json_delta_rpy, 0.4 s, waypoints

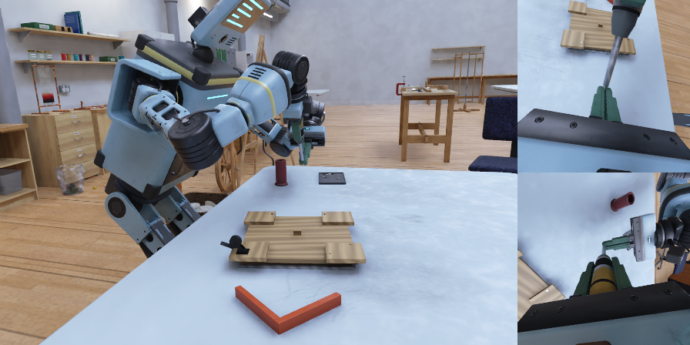R 471 -134 225, -3 53 -85, 1 85 53, 30. L 469 -61 127, 0 -76 -65, -100 0 0, 1. Base. Camera 694 -1209 385, -30 92 -24, 95 30 -4

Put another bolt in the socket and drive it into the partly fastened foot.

{"right": {"position": {"x": -0.6, "y": 2.8, "z": -4.7}, "rotation": {"roll": 0.0, "pitch": 0.1, "yaw": 0.1}, "grip": 0.00}, "left": {"position": {"x": -0.1, "y": -2.2, "z": 3.2}, "rotation": {"roll": -0.8, "pitch": -0.4, "yaw": -0.2}, "grip": 0.00}, "base": {"forward": -0.1, "left": -0.9, "turn_left": 0.0}}
